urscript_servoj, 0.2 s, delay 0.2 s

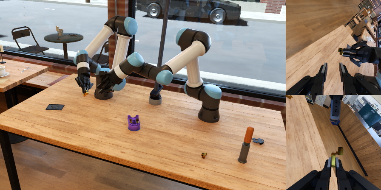R joints -23 -16 144 168 44 97, 527 -284 1029, 70 48 -53, 71 -40 58, 9. L joints 28 21 87 138 52 -1, 560 -158 1082, 6 -72 -69, -64 -56 53, 31. Camera 1699 484 1664, -85 -30 -43, -35 94 4
servoj([-0.3983, -0.2784, 2.5095, 2.9367, 0.7713, 1.7001]) # right
rq_move(228) # right
servoj([0.4816, 0.3727, 1.5123, 2.4050, 0.9149, -0.0124]) # left
rq_move(163) # left

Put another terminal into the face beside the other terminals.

servoj([-0.3594, -0.2087, 2.5022, 3.0457, 0.7861, 1.7666]) # right
rq_move(255) # right
servoj([0.5251, 0.4749, 1.4404, 2.5200, 0.9018, -0.0758]) # left
